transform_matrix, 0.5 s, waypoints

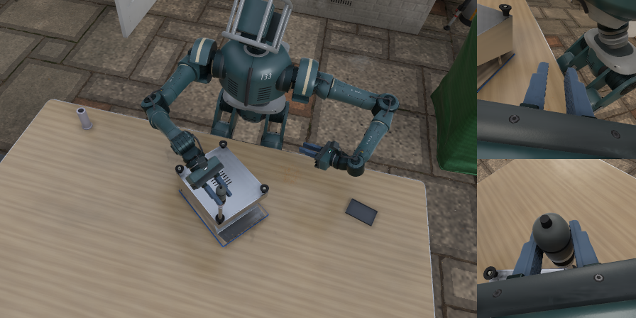R 650 31 326, 42 74 -52, 87 -50 0, 32. L 293 264 215, -37 -89 -27, -92 40 -4, 22. Base. Camera 1210 154 1332, -58 -9 -81, -23 97 6
right matrix: 0.265 0.866 0.424 0.650 0.452 -0.500 0.739 0.031 0.852 -0.005 -0.524 0.326; gripper: 0.032
left matrix: -0.143 -0.917 -0.372 0.293 -0.232 0.397 -0.888 0.264 0.962 -0.041 -0.270 0.215; gripper: 0.022
base: 0.000 0.000 0.000

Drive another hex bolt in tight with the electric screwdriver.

right matrix: 0.257 0.875 0.411 0.651 0.461 -0.485 0.743 0.031 0.849 -0.002 -0.528 0.317; gripper: 0.000
left matrix: -0.146 -0.918 -0.370 0.294 -0.232 0.395 -0.889 0.265 0.962 -0.044 -0.271 0.214
